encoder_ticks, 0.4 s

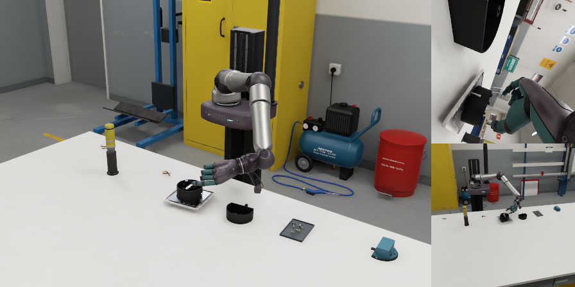R joints -56 77 -21 49 -62 73 46, 638 299 99, 21 -93 -32, 98 19 8, 42, tips 15 8 125, 15 86 126, 6 43 74, -10 40 66, -21 39 59. Torso joints 629. Base. Camera 1854 1256 880, -74 -55 -38, -60 80 1
1408,2927,1807,2606,1340,2876,2573,42,15,8,125,15,86,126,6,43,74,-10,40,66,-21,39,59,629,0,0,2048

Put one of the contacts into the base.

1411,2881,1814,2641,1349,2855,2571,17,15,24,125,15,64,126,6,43,74,-10,40,67,-21,39,60,629,0,0,2048
